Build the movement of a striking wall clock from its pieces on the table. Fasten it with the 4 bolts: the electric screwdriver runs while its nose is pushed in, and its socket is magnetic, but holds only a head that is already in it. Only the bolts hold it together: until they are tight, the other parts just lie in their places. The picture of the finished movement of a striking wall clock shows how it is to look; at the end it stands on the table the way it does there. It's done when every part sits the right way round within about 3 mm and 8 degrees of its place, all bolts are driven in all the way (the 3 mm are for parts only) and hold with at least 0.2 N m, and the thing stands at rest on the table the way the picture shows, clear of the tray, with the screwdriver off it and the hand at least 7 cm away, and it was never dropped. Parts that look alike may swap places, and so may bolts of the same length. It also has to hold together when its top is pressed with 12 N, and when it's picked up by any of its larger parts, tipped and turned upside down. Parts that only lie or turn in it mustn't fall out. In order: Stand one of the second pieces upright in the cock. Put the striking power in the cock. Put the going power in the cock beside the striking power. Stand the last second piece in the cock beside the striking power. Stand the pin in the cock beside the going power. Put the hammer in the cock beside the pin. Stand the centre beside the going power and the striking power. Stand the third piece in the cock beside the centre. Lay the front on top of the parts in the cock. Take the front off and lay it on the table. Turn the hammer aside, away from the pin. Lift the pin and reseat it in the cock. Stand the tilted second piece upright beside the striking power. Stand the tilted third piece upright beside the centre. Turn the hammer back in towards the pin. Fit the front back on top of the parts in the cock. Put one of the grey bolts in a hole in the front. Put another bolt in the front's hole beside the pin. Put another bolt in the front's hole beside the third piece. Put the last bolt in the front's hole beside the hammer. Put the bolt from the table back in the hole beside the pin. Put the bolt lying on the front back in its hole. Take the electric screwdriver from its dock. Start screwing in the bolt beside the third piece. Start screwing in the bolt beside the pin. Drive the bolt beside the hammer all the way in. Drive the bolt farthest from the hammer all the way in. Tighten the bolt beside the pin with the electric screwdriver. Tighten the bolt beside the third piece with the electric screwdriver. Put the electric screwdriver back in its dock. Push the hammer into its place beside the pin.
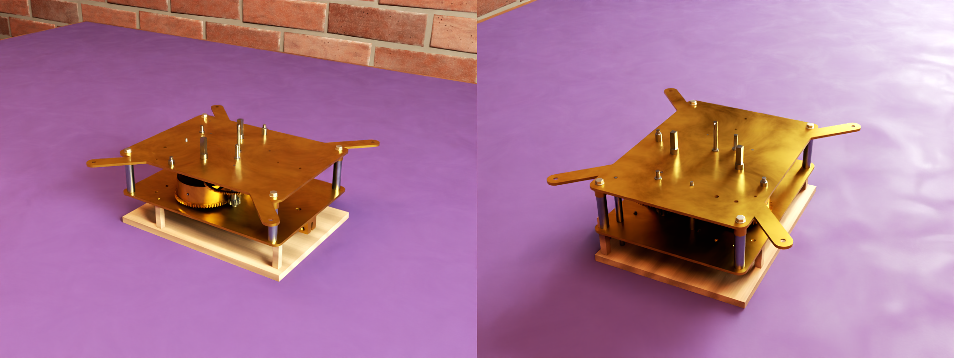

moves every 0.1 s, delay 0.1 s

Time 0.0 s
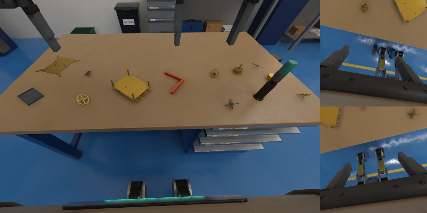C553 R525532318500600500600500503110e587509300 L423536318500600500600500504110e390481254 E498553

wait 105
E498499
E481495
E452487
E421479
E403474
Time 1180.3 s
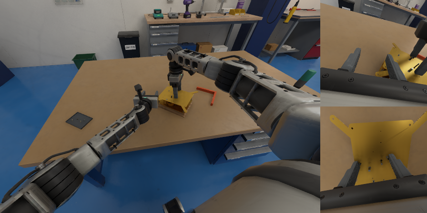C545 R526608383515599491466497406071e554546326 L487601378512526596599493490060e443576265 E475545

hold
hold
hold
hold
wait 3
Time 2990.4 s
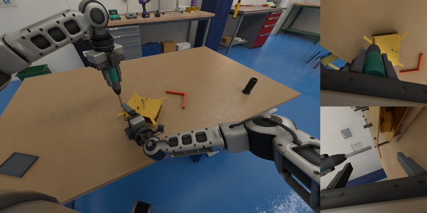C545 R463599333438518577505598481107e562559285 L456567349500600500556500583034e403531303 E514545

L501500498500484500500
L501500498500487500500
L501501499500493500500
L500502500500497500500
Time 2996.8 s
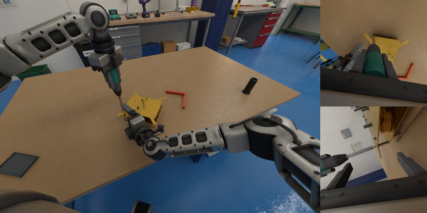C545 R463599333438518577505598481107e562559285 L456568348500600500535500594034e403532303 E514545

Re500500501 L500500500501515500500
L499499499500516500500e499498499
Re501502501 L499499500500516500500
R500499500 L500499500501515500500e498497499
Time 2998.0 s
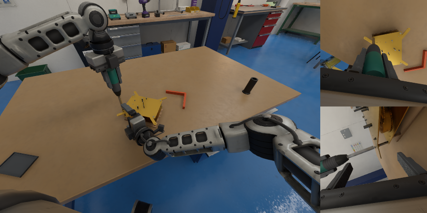C545 R463599333438518577505598481107e562559285 L456568348500600500565499576034e402531302 E514545

L500501500
L500501500499500500500
L500502500
hold
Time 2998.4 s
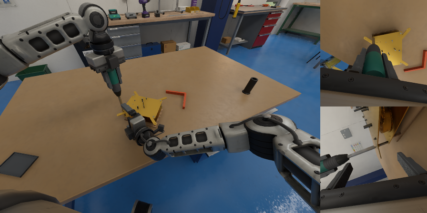C545 R463599334438518577505598481107e562559285 L456569348500600500565500576034e402531302 E514545

hold
hold
hold
hold
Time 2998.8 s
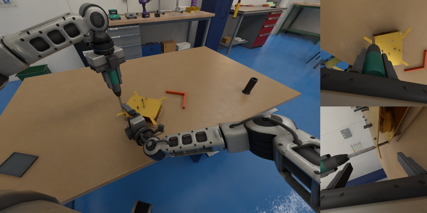C545 R463599334438518577505598481107e562559285 L456569348500600499565500576034e402531303 E514545

hold
hold
hold
hold
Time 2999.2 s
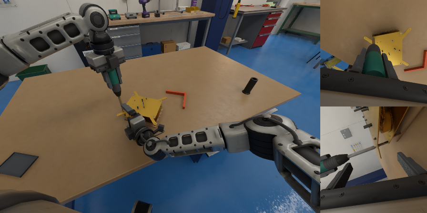C545 R463599334438518577505598481107e562559285 L456569348500600499565500576034e402531303 E514545

hold
hold
hold
hold
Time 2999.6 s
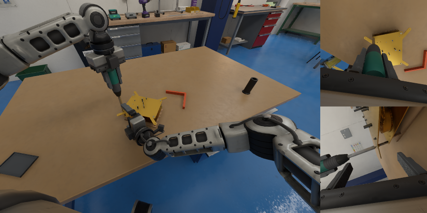C545 R463599334438518577505598481107e562559285 L456569348500600499565500576034e402531303 E514545

hold
hold
hold
hold
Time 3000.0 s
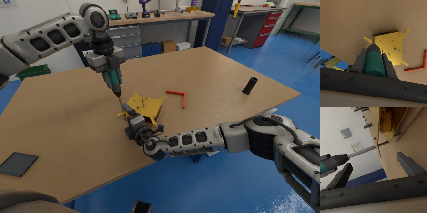C545 R463599334438518577505598481107e562559285 L456569348500600499565500576034e402531303 E514545

hold
hold
hold
hold
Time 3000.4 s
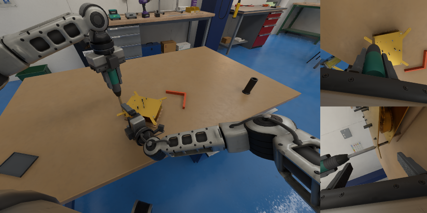C545 R463599334438518577505598481107e562559285 L456569348500600499565500576034e402531303 E514545

hold
hold
hold
hold
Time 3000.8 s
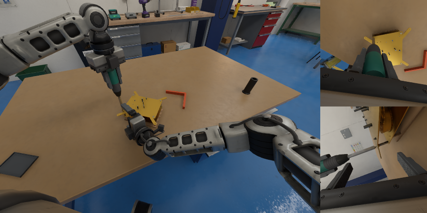C545 R463599334438518577505598481107e562559285 L456569348500600499565500576034e402531303 E514545

hold
hold
hold
hold
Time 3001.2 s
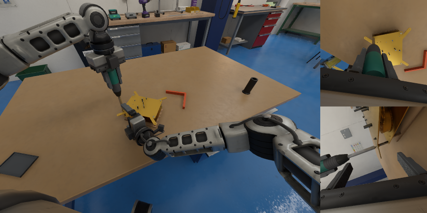C545 R463599334438518577505598481107e562559285 L456569348500600499565500576034e402531303 E514545

hold
hold
hold
hold
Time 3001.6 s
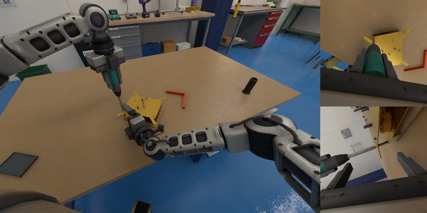C545 R463599334438518577505598481107e562559285 L456569348500600499565500576034e402531303 E514545

hold
hold
hold
hold
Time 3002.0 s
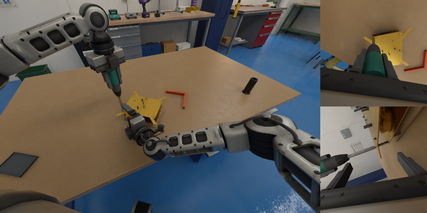C545 R463599334438518577505598481107e562559285 L456569348500600499565500576034e402531303 E514545

hold
hold
hold
hold
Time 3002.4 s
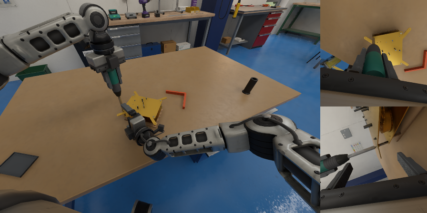C545 R463599334438518577505598481107e562559285 L456569348500600499565500576034e402531303 E514545

hold
hold
hold
hold
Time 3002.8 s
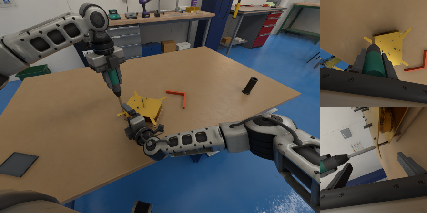C545 R463599334438518577505598481107e562559285 L456569348500600499565500576034e402531303 E514545

hold
hold
hold
hold
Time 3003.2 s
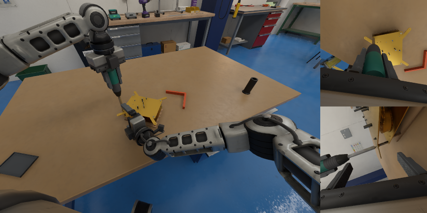C545 R463599334438518577505598481107e562559285 L456569348500600499565500576034e402531303 E514545

hold
hold
hold
hold
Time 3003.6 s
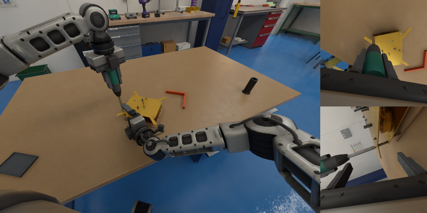C545 R463599334438518577505598481107e562559285 L456569348500600499565500576034e402531303 E514545

hold
hold
hold
hold
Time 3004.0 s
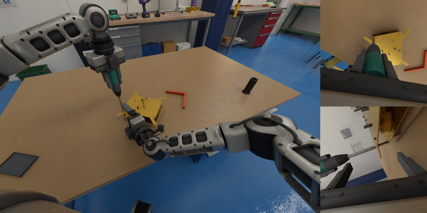C545 R463599334438518577505598481107e562559285 L456569348500600499565500576034e402531303 E514545

L500501500500499500500
L500502500500495500500
L500502500500492500500
L500501500501490500500
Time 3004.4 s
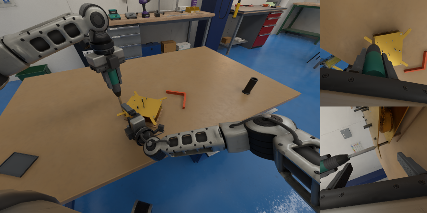C545 R463599334438518577505598481107e562559285 L455569348500600499563501578034e402531303 E514545

L500501500501490500500
L500501500500490500500
L500502501500490500500
L500502500500490500500
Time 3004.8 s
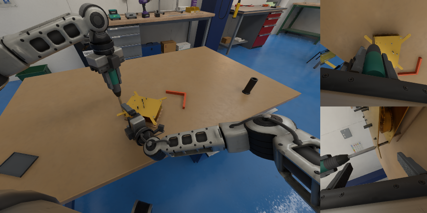C545 R463599334438518577505598481107e562559285 L455569348500600499550500586034e402531303 E514545

L500501500501489500500
L500501500501489500500
L500501501500490500500
L500500500500490500500
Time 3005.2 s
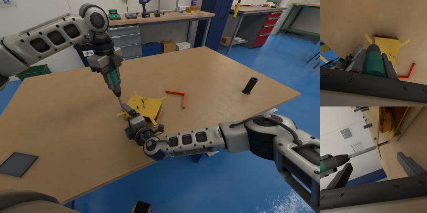C545 R463599334438518577505598481107e562559285 L456569348500600500536500593034e402531302 E514545

L500500499500490500500
L500500499500490500500
L500499500499490500500
L500499500499491500500
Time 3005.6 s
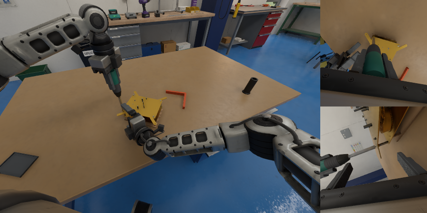C545 R463599333438518577505598481107e562559285 L456569348500600500521499598034e402532302 E514545

L500499500500492500500
L500499500500495500500
hold
hold
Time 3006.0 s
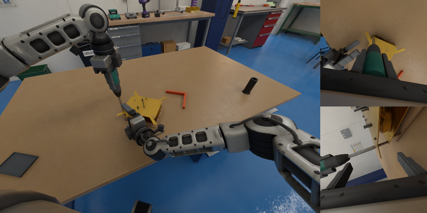C545 R463599333438518577505598481107e562559285 L456569348501600500510500600034e402532302 E514545

hold
hold
hold
hold
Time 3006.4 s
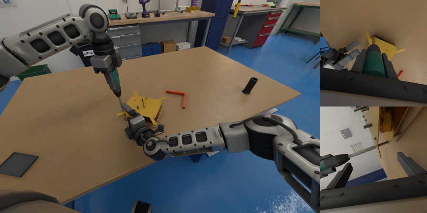C545 R463599333438518577505598481107e562559285 L456569348501600500510500600034e402532302 E514545

hold
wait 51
L500500500
L500503500
L500506500
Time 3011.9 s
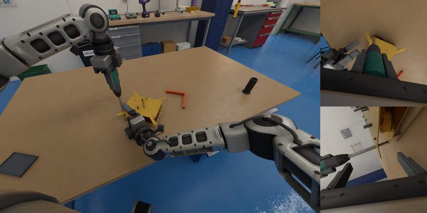C545 R463599334438518577505598481107e562559285 L456569348501600500510500600034e402532302 E514545

L500507500
hold
hold
hold
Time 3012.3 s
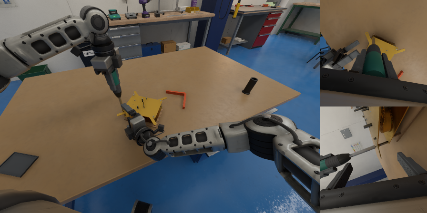C545 R463599334438518577505598481107e562559285 L456570348500600500510500600034e402532303 E514545

hold
hold
hold
hold
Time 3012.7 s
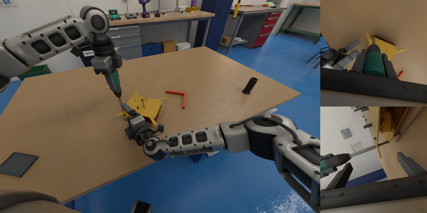C545 R463599334438518577505598481107e562559285 L456570348500600500510500600034e402532303 E514545

hold
hold
hold
L500503500
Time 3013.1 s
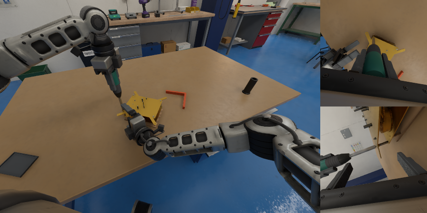C545 R463599334438518577505598481107e562559285 L456570348500600500510500600034e402532302 E514545

L500501500
L500500500
hold
hold
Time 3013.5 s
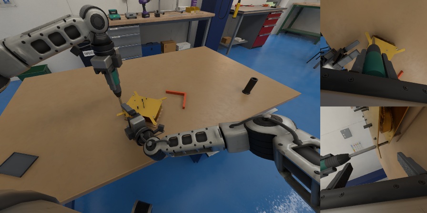C545 R463599334438518577505598481107e562559285 L456570348500600500510500600034e402532302 E514545

hold
hold
hold
hold
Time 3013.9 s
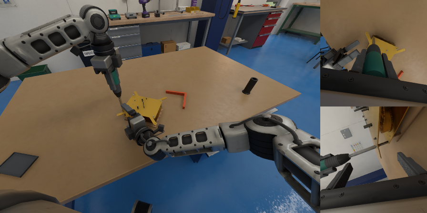C545 R463599334438518577505598481107e562559285 L456570348500600500510500600034e402532302 E514545

hold
hold
hold
hold
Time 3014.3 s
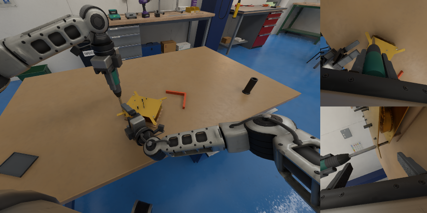C545 R463599334438518577505598481107e562559285 L456570348500600500510500600034e402532302 E514545

hold
hold
hold
hold
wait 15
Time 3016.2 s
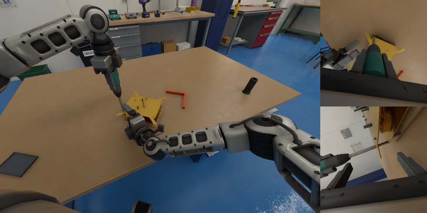C545 R463599334438518577505598481107e562559285 L456570348500600500510500600034e402532302 E514545

hold
hold
hold
hold
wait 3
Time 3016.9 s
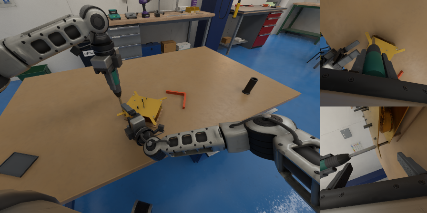C545 R463599334438518577505598481107e562559285 L456570348500600500510500600034e402532302 E514545

hold
hold
hold
hold
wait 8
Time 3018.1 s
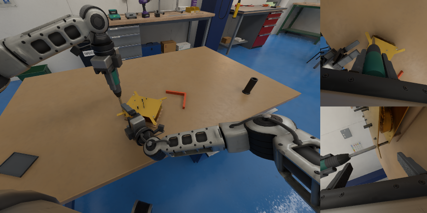C545 R463599334438518577505598481107e562559285 L456570348500600500510500600034e402532302 E514545

hold
hold
hold
hold
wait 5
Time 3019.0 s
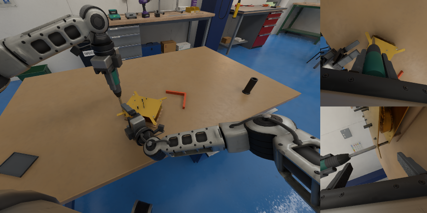C545 R463599334438518577505598481107e562559285 L456570348500600500510500600034e402532302 E514545

hold
L500500500
L500497500e499495500
L500494500
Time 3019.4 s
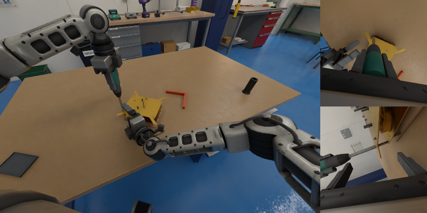C545 R463599334438518577505598481107e562559285 L456570348500600500510500600034e402532302 E514545

L499491500
L500488500
L500489500
L501489501
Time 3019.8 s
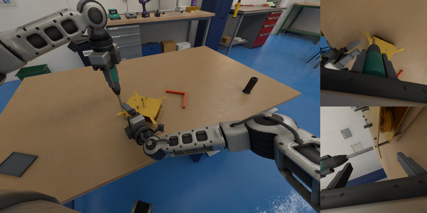C545 R463598334438518577505598481107e563559285 L455566348500600500510500600034e402529302 E514545

L502487504500503500500
L503488509500507500500
L504493514500512500500
L504498518500516500500
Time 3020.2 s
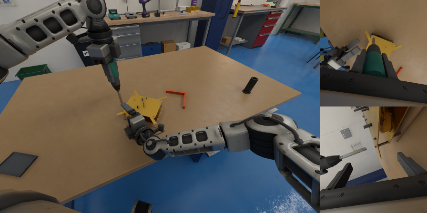C545 R463598334438518577505598481107e563559285 L456561350501600500515500599034e404527304 E514545

L504500520500517500500
L505501521501517500500
L505500520501517500500
L505499519500518500500
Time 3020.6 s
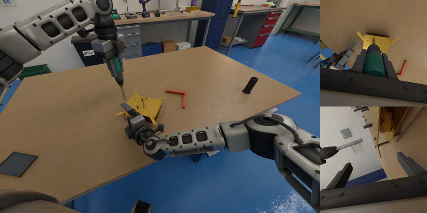C545 R463598333439518577505598481107e562559285 L458561358501600499539500592034e410527308 E514545

L504499519501518500500
L505499520501517500500
L505499521500517500500
L504499521500518501500
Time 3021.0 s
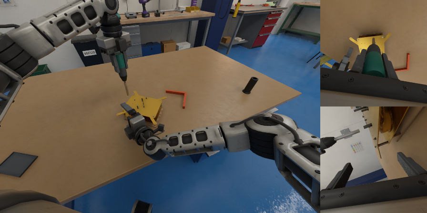C545 R463598333439518577505598481107e563559285 L460562367501600499562500579034e418526312 E514545

L503499520501518500500
L503501517501515500500
L503508511500510500500
L502512506500505500500
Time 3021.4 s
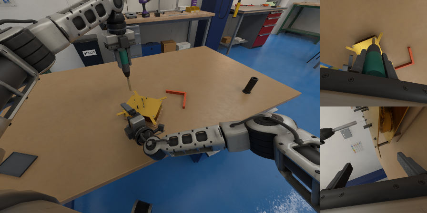C545 R463598333439518577505598481107e563559285 L461562375500600499580500560034e427524315 E514545

L500508502
L500502500
hold
hold
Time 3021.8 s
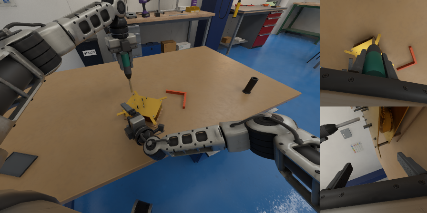C545 R463598333438518577505598481107e563559285 L462566377500600499582500557034e429526315 E514545

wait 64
L501499499
L502500497
L503501495e494499499
L503502495
L503502496
